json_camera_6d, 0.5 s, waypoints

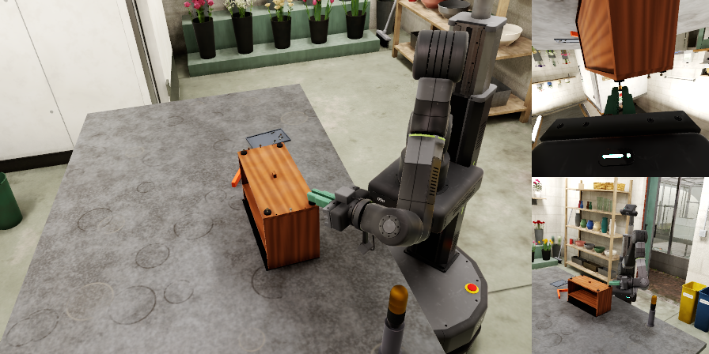R 116 44 1046, -68 -26 69, -71 46 -53, 6. Base. Camera 867, -8 -81 -59
{"arm": {"position": [0.116, 0.044, 1.046], "rotation": [0.178, 0.849, 0.498, -0.712, 0.460, -0.530], "gripper": 0.006}, "base": [0.000, 0.000, 0.000]}

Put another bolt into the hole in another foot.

{"arm": {"position": [0.117, 0.046, 1.047], "rotation": [0.186, 0.849, 0.495, -0.713, 0.463, -0.527], "gripper": 0.000}, "base": [0.000, 0.000, 0.000]}
